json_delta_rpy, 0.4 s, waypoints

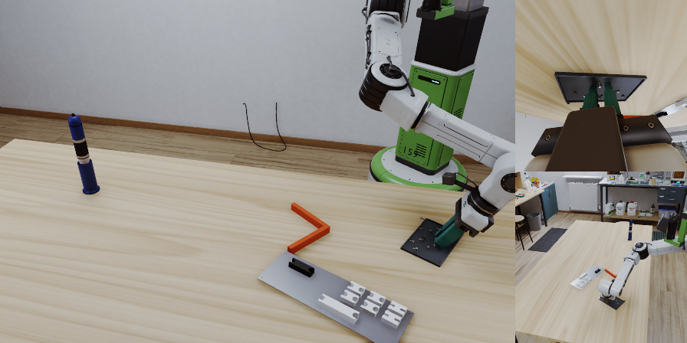R 648 450 21, 20 -39 -90, 89 45 0, 15. Base. Camera 1517 776 721, -56 -64 -53, -75 66 0

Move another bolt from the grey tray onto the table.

{"arm": {"position": {"x": -0.6, "y": -0.1, "z": -0.6}, "rotation": {"roll": 0.0, "pitch": 0.0, "yaw": -0.5}, "grip": 0.06}, "base": {"forward": -0.5, "left": 0.0, "turn_left": 0.0}}
